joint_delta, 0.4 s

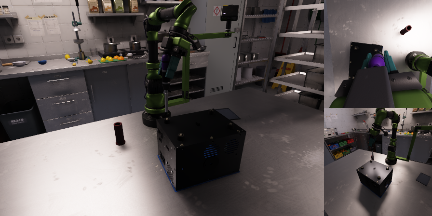R joints 13 -8 12 97 -55 104 46, 310 -85 362, 8 -41 -91, -98 -18 0, 35. Camera 886 -369 524, -83 38 -42, 43 90 -3

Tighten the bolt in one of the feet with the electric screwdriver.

R502521497484500491502466
